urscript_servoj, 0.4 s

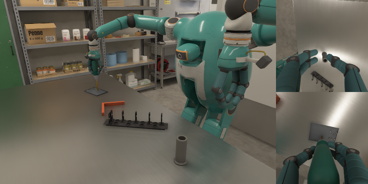R joints 75 92 -81 81 -78 73 -116, 447 -543 905, 0 -2 -100, 52 -85 1, 26, tips 0 -22 145, 12 22 146, -12 20 146. L joints 69 93 -47 100 -79 97 26, 424 433 1041, 0 0 -100, 100 0 0, 22, tips 0 20 145, 12 -19 147, -12 -18 146. Torso joints 473. Base. Camera 883 732 1259, -48 -80 -36, -85 52 -2
servoj([1.3171, 1.5995, -1.4065, 1.4154, -1.3618, 1.2672, -2.0274]) # right
rq_move(202) # right
set_thumb([0.000, -0.022, 0.145]) # right
set_index([0.012, 0.022, 0.146]) # right
set_middle([-0.012, 0.020, 0.146]) # right
servoj([1.2119, 1.6301, -0.8146, 1.7410, -1.3856, 1.6871, 0.4585]) # left
rq_move(211) # left
set_thumb([0.000, 0.020, 0.145]) # left
set_index([0.012, -0.019, 0.147]) # left
set_middle([-0.012, -0.018, 0.146]) # left
set_torso([0.473])
set_base([0.000, 0.000, 0.0000])

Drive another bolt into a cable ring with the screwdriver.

servoj([1.3396, 1.5622, -1.3936, 1.4751, -1.3940, 1.2806, -1.9196]) # right
rq_move(232) # right
set_thumb([0.000, 0.005, 0.132]) # right
set_index([0.012, -0.001, 0.137]) # right
set_middle([-0.012, 0.000, 0.139]) # right
set_thumb([0.000, 0.019, 0.145]) # left
set_middle([-0.012, -0.019, 0.146]) # left
